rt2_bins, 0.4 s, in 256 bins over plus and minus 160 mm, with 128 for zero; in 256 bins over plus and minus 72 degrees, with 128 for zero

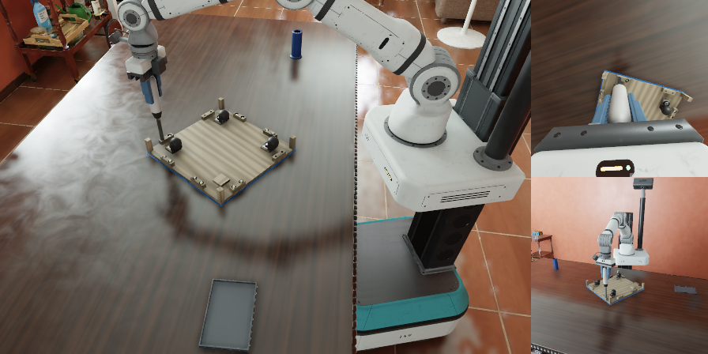R 743 -175 172, 1 0 -100, -52 -85 0, 30. Base. Camera 612 829 776, -13 -72 -68, -99 17 0

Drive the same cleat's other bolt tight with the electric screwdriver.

0 128 127 127 128 128 128 255 128 128 128
